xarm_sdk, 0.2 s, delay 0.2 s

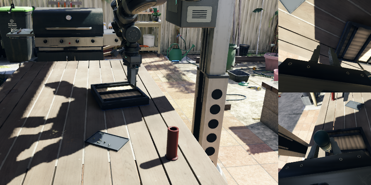R 323 -2 195, -28 73 -62, 93 37 1, 36. L 367 281 181, 0 0 -100, 25 -97 0, 28. Base. Camera 453 1439 543, -10 -93 -34, -99 10 2
right.set_servo_cartesian([322.7, -1.8, 194.7, 179.5, -51.6, 112.0])
right.set_gripper_position(281)
left.set_servo_cartesian([367.4, 280.8, 181.5, -180.0, 0.2, 14.5])
left.set_gripper_position(220)
base.move(0.0, 0.0, 0.0)

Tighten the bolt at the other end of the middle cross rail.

right.set_servo_cartesian([322.7, -1.7, 201.6, 179.6, -51.4, 111.0])
right.set_gripper_position(3)
left.set_servo_cartesian([367.7, 280.8, 181.2, -180.0, 0.2, 14.5])
